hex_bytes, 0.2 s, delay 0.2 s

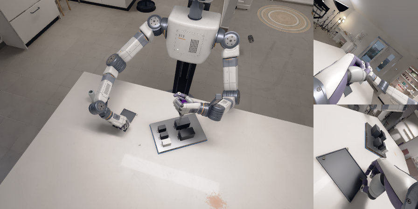R -196 999 507, 2 99 -11, 99 -3 -10, 4, tips 18 33 106, 18 61 108, 7 44 74, -10 40 66, -21 39 59. L 99 691 528, -68 -2 73, 71 18 68, 0, tips 37 -65 102, 20 -36 70, 5 -34 71, -9 -29 69, -21 -28 68. Base. Camera 1784, 2 83 56, 100 -2 0

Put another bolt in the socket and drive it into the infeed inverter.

8087F0869800800800F068008008008008008008008008008008008008008008007D575B876800800800FFF8008008007FE80080D800800800800800800800800800800800800
